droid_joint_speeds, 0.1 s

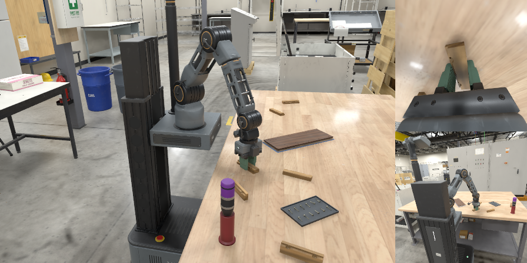R joints 39 32 120 0 28 7, 362 -244 14, 0 0 -100, 71 70 0, 27. Torso joints 432. Base. Camera 449 -1355 616, -23 89 -38, 97 24 -3

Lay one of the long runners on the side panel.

[0.00, -0.06, 0.01, 0.00, 0.05, 0.00, 1.00, 0.000, 0.000, 0.000, 0.00]
